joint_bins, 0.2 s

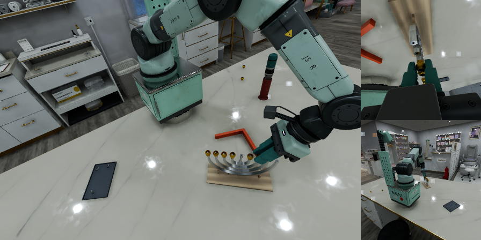R joints -11 61 6 75 -22 74 -19, 494 34 895, -35 -39 -85, 73 -68 1, 17. Camera 637 -253 1330, -67 29 -68, 51 84 -15

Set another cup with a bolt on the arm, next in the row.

128 128 128 128 128 128 128 88
